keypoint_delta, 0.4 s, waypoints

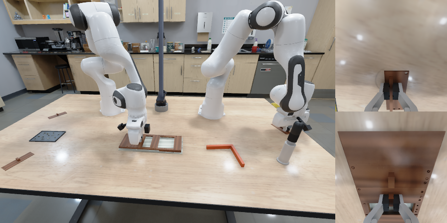R -147 498 658, 0 100 0, 10 0 100, 7. L 684 516 759, 0 100 0, -98 0 -20, 5. Camera 532, -1 46 89, 100 1 0

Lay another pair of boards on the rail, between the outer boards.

R499501500499499485502499515 L500492500504500501496500499
